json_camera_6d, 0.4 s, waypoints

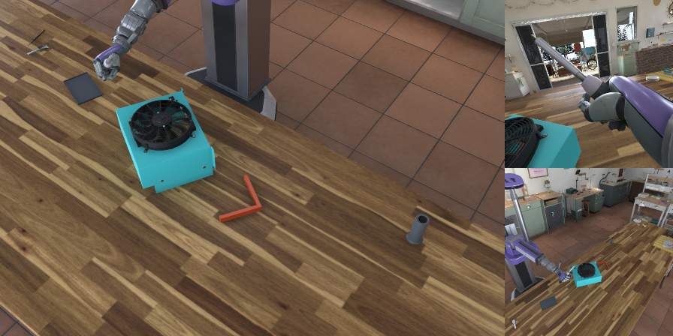R -454 -267 1702, 16 98 -6, -88 12 -45, 0, tips 35 64 102, 19 32 74, 5 29 74, -9 26 68, -20 28 64. Base. Camera 1344, 0 -63 -77
{"arm": {"position": [-0.454, -0.267, 1.702], "rotation": [0.439, -0.127, -0.889, -0.884, 0.117, -0.453], "gripper": 0.000, "thumb": [0.035, 0.064, 0.102], "index": [0.019, 0.032, 0.074], "middle": [0.005, 0.029, 0.074], "ring": [-0.009, 0.026, 0.068], "little": [-0.020, 0.028, 0.064]}, "base": [0.000, 0.000, 0.000]}

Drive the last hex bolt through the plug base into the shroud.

{"arm": {"position": [-0.412, -0.267, 1.671], "rotation": [0.785, -0.136, -0.604, -0.610, 0.000, -0.792], "gripper": 0.000, "thumb": [0.034, 0.065, 0.101], "index": [0.019, 0.032, 0.073], "middle": [0.005, 0.029, 0.074], "ring": [-0.009, 0.026, 0.068], "little": [-0.018, 0.029, 0.056]}, "base": [0.000, 0.000, 0.000]}
